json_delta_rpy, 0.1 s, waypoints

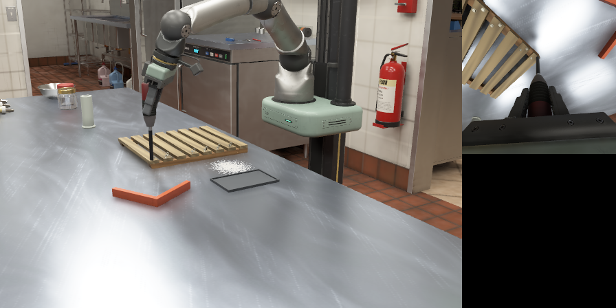R 698 278 168, 27 -21 -94, 63 78 0, 35. Base. Camera 1147 1540 455, -46 -84 -30, -88 48 0

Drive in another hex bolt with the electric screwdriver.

{"arm": {"position": {"x": 0.0, "y": 0.0, "z": -5.9}, "rotation": {"roll": 0.5, "pitch": -0.2, "yaw": 0.0}, "grip": 0.23}, "base": {"forward": 0.0, "left": -0.7, "turn_left": 0.0}}
